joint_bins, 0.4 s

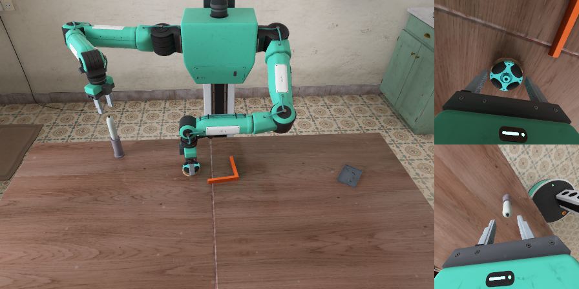R joints 76 96 -68 129 -84 95 -32, 370 -471 266, -1 0 -100, -90 43 0, 48. L joints 65 2 -90 89 65 -89 6, 470 -125 34, -1 0 -100, 99 16 -1, 85. Torso joints 631. Base. Camera 1443 -4 989, -76 -1 -65, 0 100 0

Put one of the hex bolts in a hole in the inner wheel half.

128 128 128 128 128 128 128 112 135 129 129 137 129 121 126 198 128 128 128 128
